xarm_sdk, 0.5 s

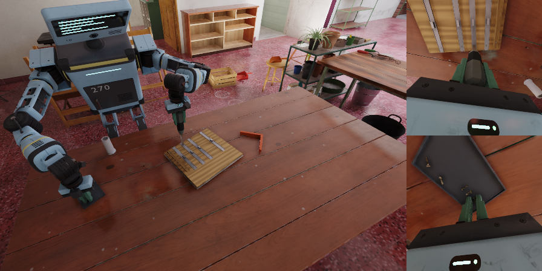R 635 -210 15, 1 0 -100, 11 99 0, 10. L 497 279 186, 0 0 -100, 0 -100 0, 34. Base. Camera 1260 88 766, -70 29 -66, 40 91 -3
right.set_servo_cartesian([635.0, -209.5, 15.4, 179.8, 0.5, 173.9])
right.set_gripper_position(79)
left.set_servo_cartesian([497.3, 279.3, 185.8, 179.9, 0.1, 0.3])
left.set_gripper_position(260)
base.move(0.0, 0.0, 0.0)

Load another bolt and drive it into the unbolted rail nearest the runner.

right.set_servo_cartesian([641.3, -209.5, 14.3, 179.7, 0.5, 174.0])
right.set_gripper_position(2)
left.set_servo_cartesian([497.2, 279.3, 184.3, 179.8, 0.1, 0.2])
left.set_gripper_position(0)
base.move(0.1, 0.2, 0.0)
